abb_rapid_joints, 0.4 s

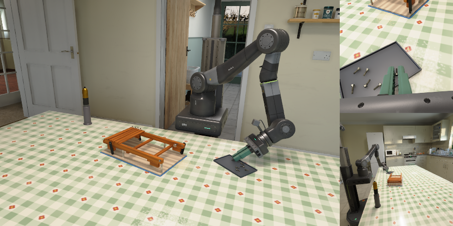R joints -59 64 95 -47 68 -19, 429 235 18, 34 -74 -58, -91 -42 0, 6. Torso joints 432. Base. Camera 1383 274 504, -90 -32 -31, -34 94 3
MoveAbsJ [-58.9,64.1,94.7,-46.7,67.7,-18.9], vmax, fine, tool0;
g_MoveTo 6.1;
Set_torso [432.4];
Set_base [0.0,0.0,0.0];

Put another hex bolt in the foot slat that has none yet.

MoveAbsJ [-58.3,61.0,95.7,-45.4,68.3,-19.2], vmax, fine, tool0;
g_MoveTo 0.0;
Set_base [0.0,-0.1,0.0];
